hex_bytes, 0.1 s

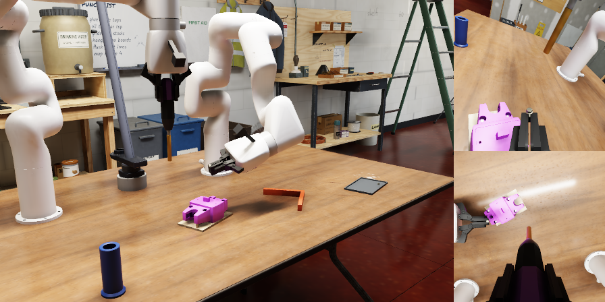R -155 110 1097, -1 100 0, -89 -1 -45, 32. L -32 329 1153, -87 29 -39, -48 -37 79, 2. Camera 472, 0 24 97, 100 2 0

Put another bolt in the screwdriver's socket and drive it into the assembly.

8007FF800800800800FFF8538179177E186B93EFFF
